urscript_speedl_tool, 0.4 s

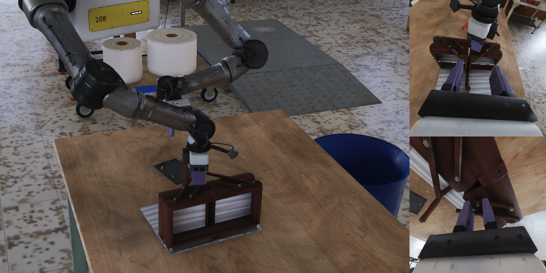R 3 984 1614, 0 100 0, 4 0 -100, 21. L -50 901 1770, 31 36 -88, -94 0 -34, 54. Base. Camera 1174, 1 46 89, 100 -2 0

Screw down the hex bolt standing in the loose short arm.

speedl(in_tool([0.000, -0.002, 0.018, 0.00, 0.00, -0.26]), a=5) # right
rq_move(224) # right
speedl(in_tool([0.000, 0.000, 0.000, 0.00, 0.00, 0.00]), a=5) # left
rq_move(109) # left
set_base([0.000, 0.000, 0.000])
